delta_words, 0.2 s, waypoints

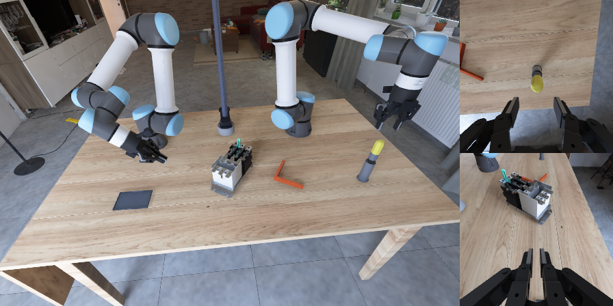R -311 570 659, 70 71 4, 8 -1 -100, 11. L 553 472 676, -1 100 0, 100 1 -2, 56. Camera 760, -4 65 76, 100 6 0

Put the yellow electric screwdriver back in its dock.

done
